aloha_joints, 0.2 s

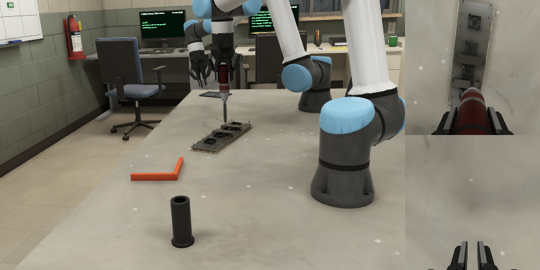R joints -30 21 99 103 83 63, 586 -539 104, -20 26 -95, 97 -4 -22, 12. L joints 40 13 95 108 90 -60, 411 -50 218, 0 -1 -100, 98 -18 0, 36. Camera 209 1367 463, 19 -93 -31, -98 -18 -5
[0.697, 0.227, 1.655, 1.888, 1.567, -1.050, 0.42, -0.530, 0.370, 1.731, 1.792, 1.451, 1.094, 0.14]

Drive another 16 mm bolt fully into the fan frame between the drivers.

[0.698, 0.226, 1.652, 1.885, 1.568, -1.049, 0.31, -0.585, 0.373, 1.773, 1.970, 1.494, 1.148, 0.14]
